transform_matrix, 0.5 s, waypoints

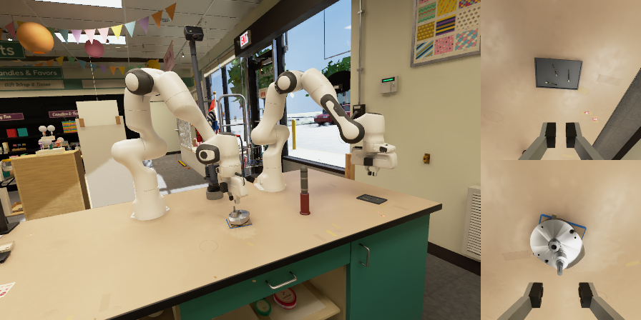R 389 -28 873, 0 3 -100, 99 12 0, 42. L 520 640 903, 0 -1 -100, 97 23 -1, 11. Camera 1318 -375 1227, -91 38 -18, 40 91 -7
right matrix: -0.117 0.993 -0.002 0.389 0.993 0.117 0.033 -0.028 0.033 0.001 -0.999 0.873; gripper: 0.042
left matrix: -0.233 0.973 -0.005 0.520 0.973 0.233 -0.007 0.640 -0.006 -0.006 -1.000 0.903; gripper: 0.011

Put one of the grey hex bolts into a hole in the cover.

right matrix: -0.105 0.994 -0.009 0.389 0.994 0.106 0.028 -0.028 0.029 -0.006 -1.000 0.873
left matrix: -0.293 0.956 -0.001 0.527 0.956 0.292 -0.003 0.659 -0.003 -0.002 -1.000 0.851
